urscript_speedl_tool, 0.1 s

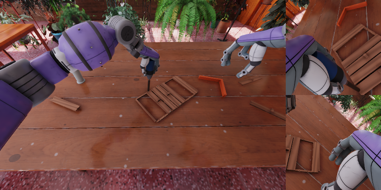R 296 225 305, 0 100 0, -22 0 98, 48, tips 15 15 124, 24 78 125, 6 78 125, -10 40 66. L 30 332 418, -2 100 2, -86 0 -51, 27, tips 16 -26 124, 21 -69 125, 4 -66 124, -12 -64 122. Base. Head -1 50. Camera 478, 0 77 64, 100 0 0

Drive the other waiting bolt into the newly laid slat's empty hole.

speedl(in_tool([0.000, 0.000, 0.000, 0.00, 0.00, 0.00]), a=5) # right
rq_move(129) # right
set_thumb([0.000, 0.000, 0.000]) # right
set_index([0.000, 0.000, 0.000]) # right
set_middle([0.000, 0.000, 0.000]) # right
set_ring([0.000, 0.000, 0.000]) # right
speedl(in_tool([0.000, 0.000, 0.000, 0.00, 0.00, 0.00]), a=5) # left
rq_move(224) # left
set_thumb([0.000, 0.000, 0.000]) # left
set_index([0.000, 0.000, 0.000]) # left
set_middle([0.000, 0.000, 0.000]) # left
set_ring([0.000, 0.000, 0.000]) # left
set_base([0.000, 0.000, 0.00])
set_head([0.00, 0.00])
